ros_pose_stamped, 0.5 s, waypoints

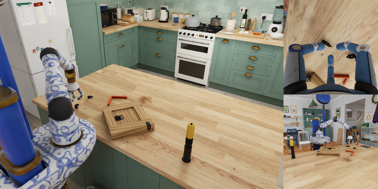R 427 419 60, 0 0 -100, 99 11 0, 34, tips 0 -26 137, 22 12 136, -22 13 137. Base. Camera -385 -788 868, 71 51 -49, 58 -81 0
pose: {position: {x: 0.4272, y: 0.4191, z: 0.0596}, orientation: {x: 0.666, y: 0.746, z: 0.000, w: 0.002}}
gripper: {position: 0.0344}
thumb: {thumb_x: 0.0000, thumb_y: -0.0256, thumb_z: 0.1371}
index: {index_x: 0.0216, index_y: 0.0122, index_z: 0.1364}
middle: {middle_x: -0.0218, middle_y: 0.0126, middle_z: 0.1367}
base: {forward: 0.0000, left: 0.0000, turn_left: 0.000}

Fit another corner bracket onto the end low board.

pose: {position: {x: 0.4267, y: 0.4171, z: 0.0533}, orientation: {x: 0.384, y: 0.923, z: 0.000, w: 0.002}}
gripper: {position: 0.0347}
thumb: {thumb_x: 0.0000, thumb_y: -0.0264, thumb_z: 0.1327}
index: {index_x: 0.0229, index_y: 0.0132, index_z: 0.1326}
middle: {middle_x: -0.0228, middle_y: 0.0132, middle_z: 0.1324}
